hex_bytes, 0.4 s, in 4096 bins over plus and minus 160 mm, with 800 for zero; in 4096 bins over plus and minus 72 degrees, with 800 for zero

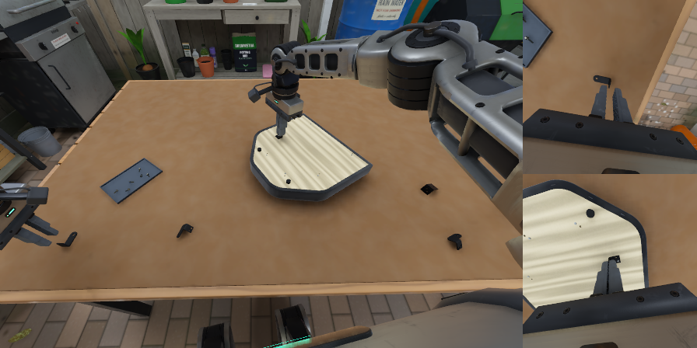R 61 395 507, 0 100 0, -53 0 85, 1. L -467 424 178, 0 100 0, -1 0 -100, 13. Base. Head -11 50. Camera 485, 0 77 64, 100 0 0

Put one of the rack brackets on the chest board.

8008008007FD8007F3E6A800800800800800800E25800800800800800
